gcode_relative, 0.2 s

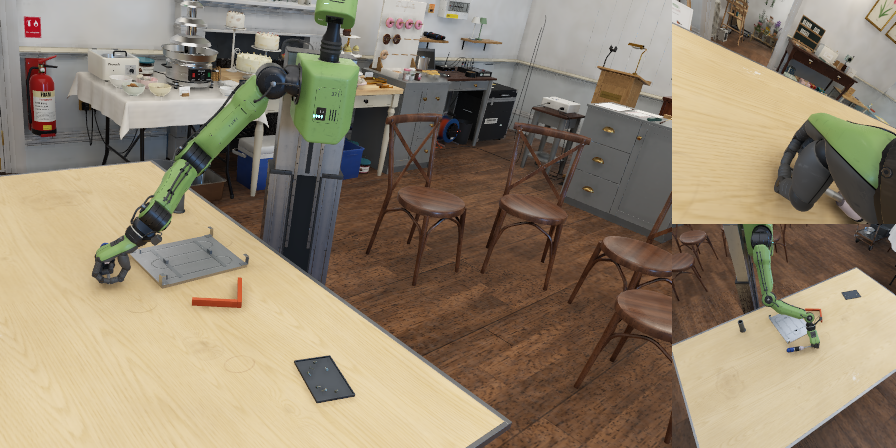R 435 -579 770, 12 -6 -99, 20 -98 8, 0, tips 18 40 106, 20 51 107, 6 44 65, -10 42 57. Base. Camera 1901 -328 1657, -89 21 -40, 16 98 15

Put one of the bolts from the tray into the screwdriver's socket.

G91 G1 X0.7 Y-3.1 Z0.9 A-0.3 B0.0 C0.0 S0.0
